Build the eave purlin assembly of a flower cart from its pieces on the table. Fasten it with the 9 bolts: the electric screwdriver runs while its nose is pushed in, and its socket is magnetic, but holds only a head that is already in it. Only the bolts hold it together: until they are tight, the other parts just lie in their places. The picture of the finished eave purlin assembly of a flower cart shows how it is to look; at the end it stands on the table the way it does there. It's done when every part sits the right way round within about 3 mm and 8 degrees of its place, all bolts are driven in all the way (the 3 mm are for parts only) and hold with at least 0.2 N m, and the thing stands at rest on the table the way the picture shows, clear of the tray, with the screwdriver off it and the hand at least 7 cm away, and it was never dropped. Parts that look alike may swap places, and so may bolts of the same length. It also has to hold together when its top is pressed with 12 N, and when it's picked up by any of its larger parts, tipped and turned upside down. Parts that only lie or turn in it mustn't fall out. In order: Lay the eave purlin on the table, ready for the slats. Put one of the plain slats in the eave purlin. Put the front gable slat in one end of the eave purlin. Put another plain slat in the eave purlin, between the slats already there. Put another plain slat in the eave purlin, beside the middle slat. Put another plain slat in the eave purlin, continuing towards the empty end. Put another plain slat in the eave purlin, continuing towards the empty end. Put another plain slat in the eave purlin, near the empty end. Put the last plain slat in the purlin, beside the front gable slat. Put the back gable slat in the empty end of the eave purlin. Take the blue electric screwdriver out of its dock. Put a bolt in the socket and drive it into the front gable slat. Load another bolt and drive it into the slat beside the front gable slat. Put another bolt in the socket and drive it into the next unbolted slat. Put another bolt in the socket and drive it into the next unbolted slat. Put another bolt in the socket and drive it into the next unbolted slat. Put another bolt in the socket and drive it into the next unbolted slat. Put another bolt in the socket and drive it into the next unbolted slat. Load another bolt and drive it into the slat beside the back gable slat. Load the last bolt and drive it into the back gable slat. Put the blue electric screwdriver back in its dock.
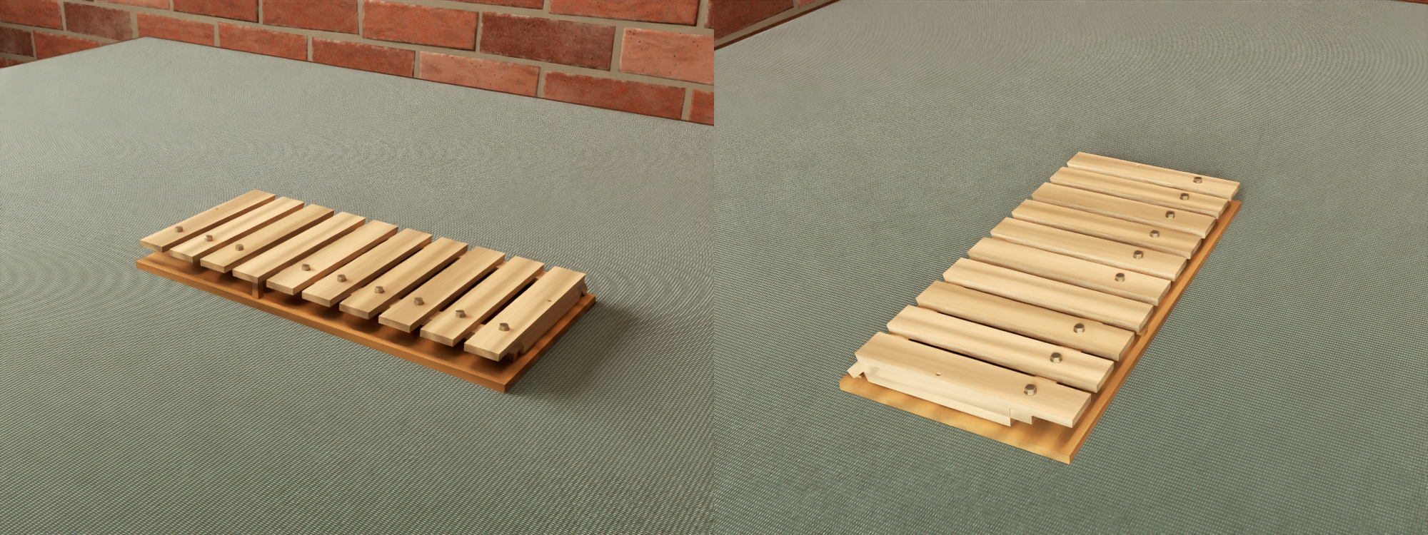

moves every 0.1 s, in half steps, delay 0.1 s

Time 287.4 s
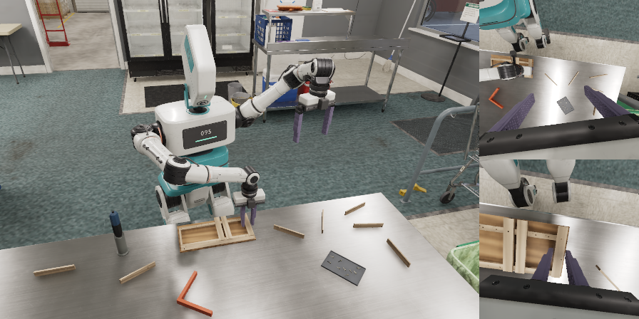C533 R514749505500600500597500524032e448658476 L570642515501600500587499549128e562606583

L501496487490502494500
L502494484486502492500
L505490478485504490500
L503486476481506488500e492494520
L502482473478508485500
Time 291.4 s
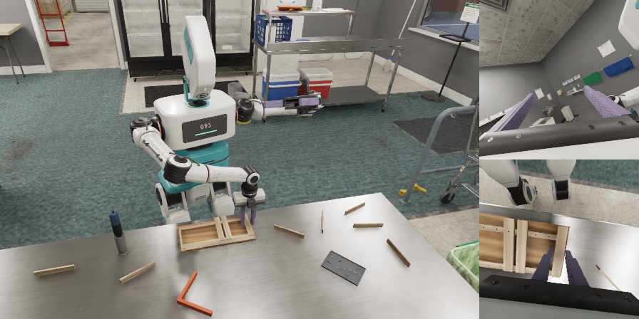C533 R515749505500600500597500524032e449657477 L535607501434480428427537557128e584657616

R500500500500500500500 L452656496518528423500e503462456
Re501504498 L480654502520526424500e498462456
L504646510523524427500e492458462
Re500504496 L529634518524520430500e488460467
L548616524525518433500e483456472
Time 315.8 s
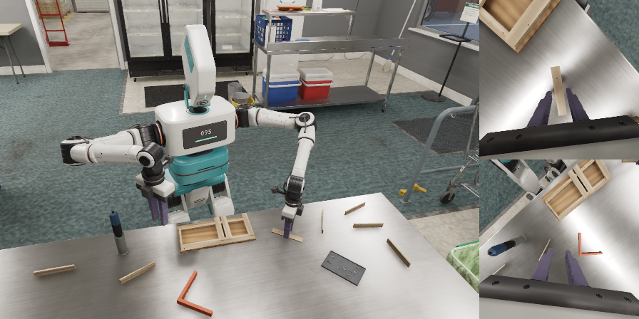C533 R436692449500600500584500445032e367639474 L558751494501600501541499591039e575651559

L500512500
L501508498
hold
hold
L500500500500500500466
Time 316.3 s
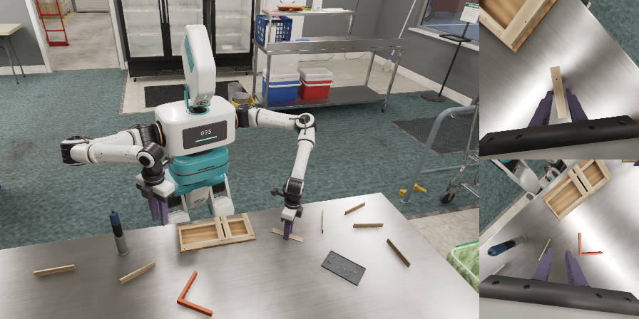C533 R436692449500600500584500445032e367639474 L558753494501600500541499591035e575652559

hold
hold
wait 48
L500494500
L500486500
L493476501500502500500
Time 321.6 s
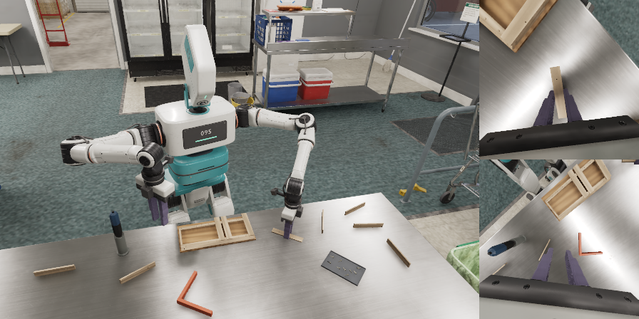C533 R436692449500600500584500445032e367639474 L558753494501600500541499591023e575652559

L484466502499506502500
L468458504499514502500
L448454505498524504500
L428458507500532506500
L414466510499538508500e490480492
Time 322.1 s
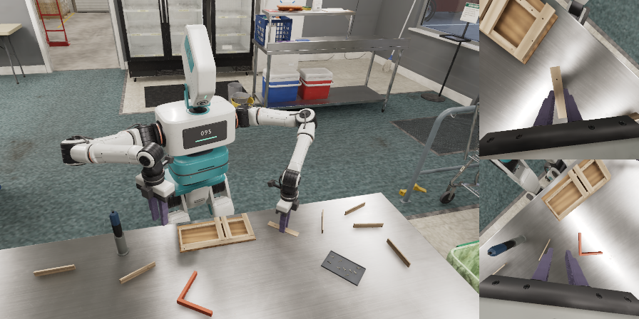C533 R436692449500600500583500445032e367639474 L551743494499600499550501586023e575647561

L403476510497542507500
L400486511495544507500
L400492511495542507500
L399496510494542509500
L401498509494542509500e476500469
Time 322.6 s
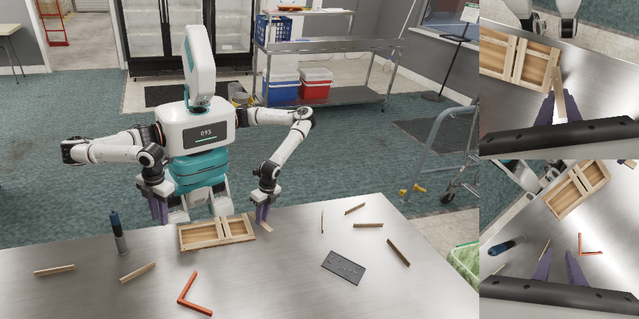C533 R436692449500600500583500445032e367639474 L525737497493600497579507561023e572644557

L405504511493540506500
L418512510493534506500
L437520507495528507500
L457524504498518506500
L478524502499510502500
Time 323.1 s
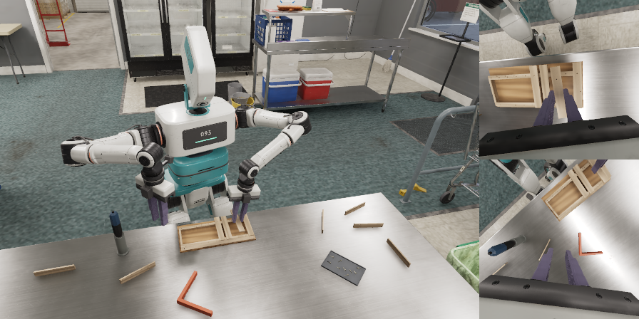C533 R436692449500600500583500445032e367639474 L501739500486599495595515529023e566645548

L491522501
L498518499
L501514498498500499500
L503510499
L502506501
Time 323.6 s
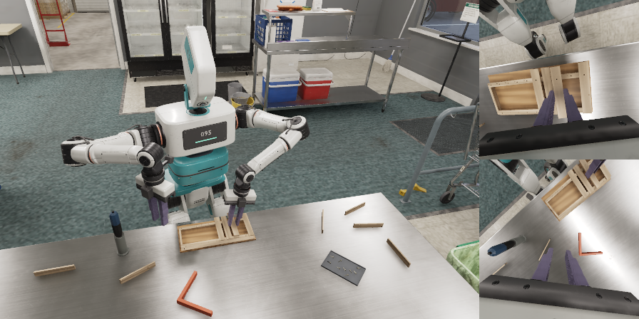C533 R436692449500600500584500445032e367639474 L498745500485599495596515525023e564649545

L500502500
hold
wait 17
L502506501
L504510502503500499500
L504510502
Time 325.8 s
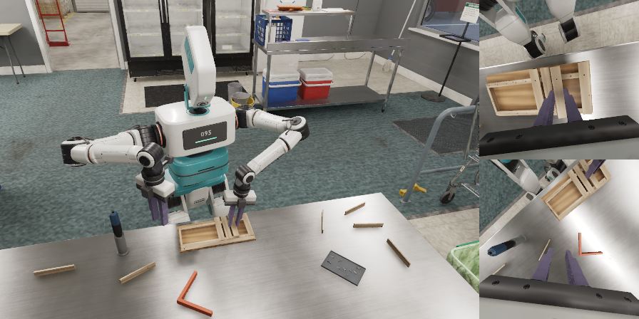C533 R436692449500600500583500445032e367639474 L498746500485599495596515525023e564649545

L502508501
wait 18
L500500500500500500514
L500500500500500500509
hold
hold
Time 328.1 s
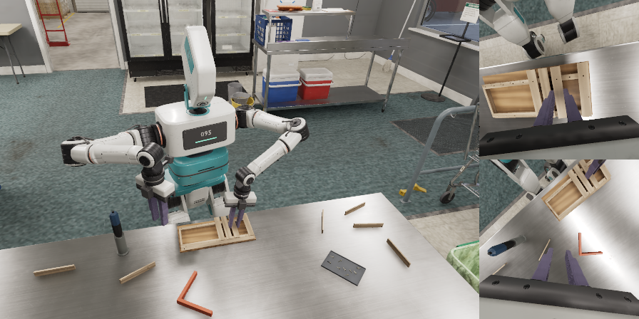C533 R436692449500600500583500445032e367639474 L499748500486599496596515525023e564650544

hold
hold
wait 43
L500494500
L500486500
L502472501e500478504
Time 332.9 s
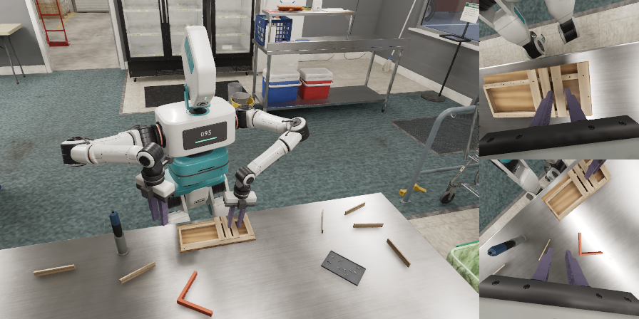C533 R436692449500600500583500445032e367639474 L499747500486599496596515525032e564650545

L506458502501498498500
L517442505501494498500
L529432509503488499500
L542428513503482497500
L555430518504478495500
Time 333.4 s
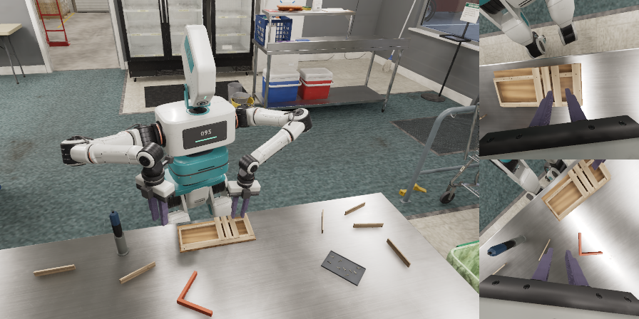C533 R436692449500600500584500445032e367639474 L504732502487599496594513531032e566642550

L567432521504476495500
L573436523506476496500e526468564
L577440523506474496500
L583442525504474495500
L585442526504474495500
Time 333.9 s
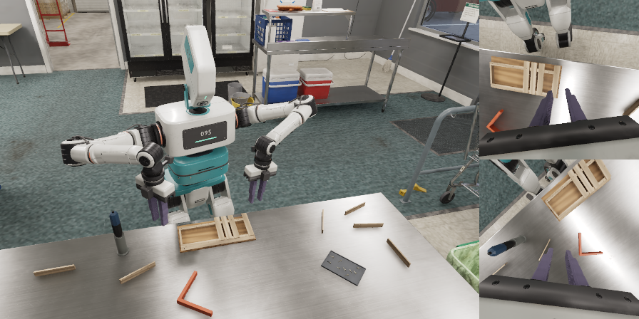C533 R436692449500600500583500445032e367639474 L523714508492600497584508553032e574634567

L583444525505474493500e512484561
L583446523505474493500
L585446526505472493500
L586450527502472494500
L588456527502474494500e506496548
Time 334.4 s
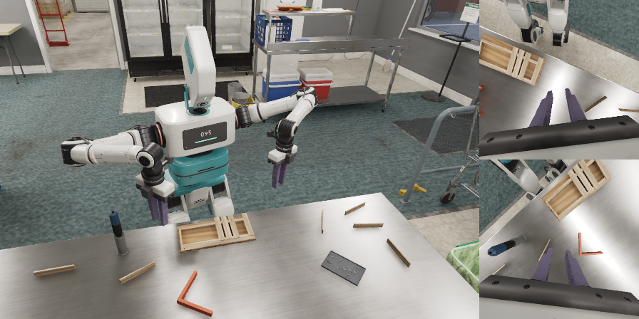C533 R436692449500600500583500445032e367639474 L544700514497600499570503571032e578631584

L583466525502476494500
L571476522502480494500
L553486517504486495500
L535492510502490496500
L520496504
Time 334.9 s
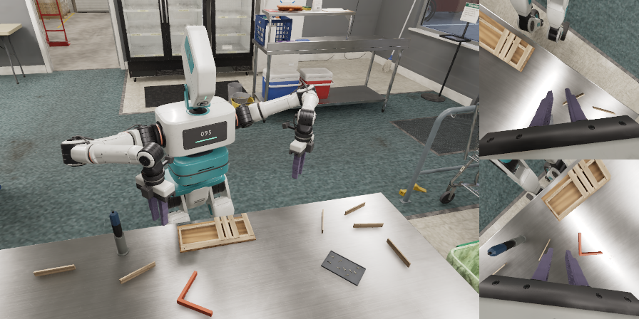C533 R436692449500600500584500445032e367639474 L565691521501600500554499584032e580632595

L508498501501498498500
hold
hold
hold
B500500498
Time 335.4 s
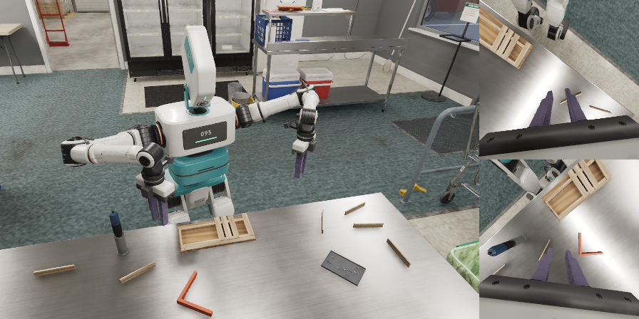C533 R436692449500600500583500445032e367639474 L567691521502600500552499585032e580632595

R493500501500502500500 L497500492500502500500 B500500488
R473500502500506500500 L486500475500506500500 B500500471
R451500504500510500500 L474500457500510500500e489480457 B500500455
R446500508501512498500 L470498453500512500500 B500500449
R463500509500508500500 L478500470500508500500 B500500454
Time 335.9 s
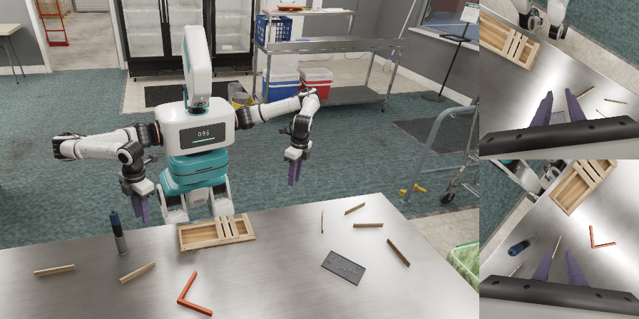C533 R416692452500600500574500433032e354641484 L556691503501600500565499576032e579630580

R497500503 L499502498 B500500469
R530500493500494500500 L521500524498494500500 B500500488
R550500484500488500500 L535500538498488500500
R548498486500488502500 L533500538500488500500
R531500490 L519500525
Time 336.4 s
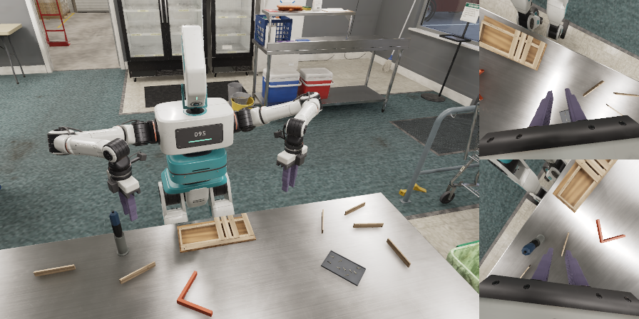C533 R411692454500600500571500430032e346641493 L553691499502600500568499573032e579631568

R511502496500498500500 L506500511500498500500
hold
hold
hold
R500500498
hold
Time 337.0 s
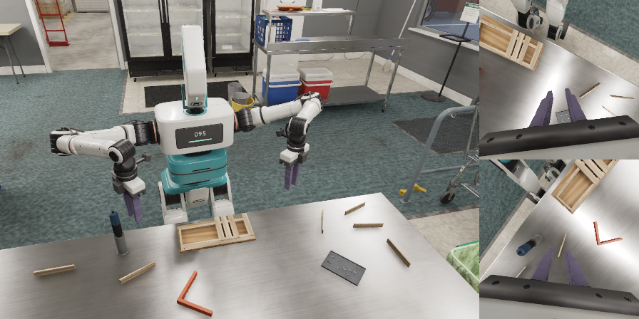C533 R414692453500600500572500431032e350639490 L555691501502600500567499575032e581632572

R500500500
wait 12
R500498500
R500490500
R498490498
R498502491500502500500
R497526485500506500500
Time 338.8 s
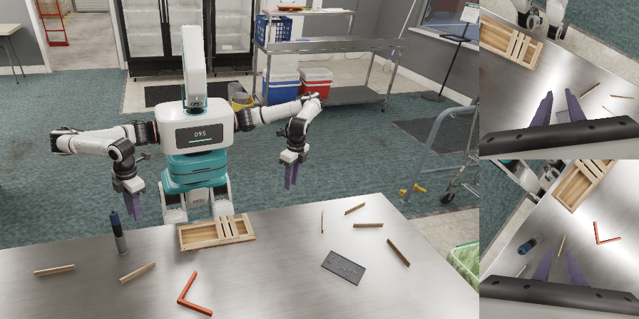C533 R413690453500600500572500431032e350639490 L555691501502600500567499575032e581632572

R496552483500506500500
R494574480500508500503
R494590478500510500500
R494600478500510500500
R494600478498508500497e497528495
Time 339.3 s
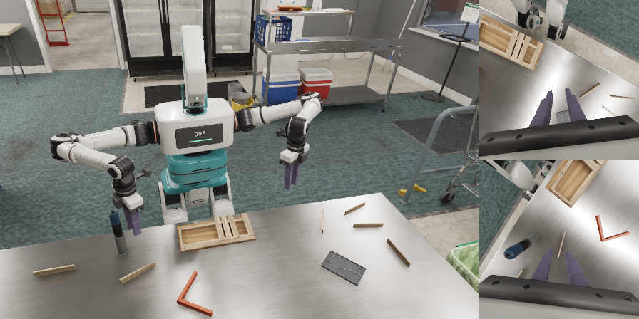C533 R412706448500600500567500426033e349645488 L555691501502600500567499575032e581632572

R494598480498508500500
R495596485498508500500
R496590489498508498500
R498576491
R499556494500502500500
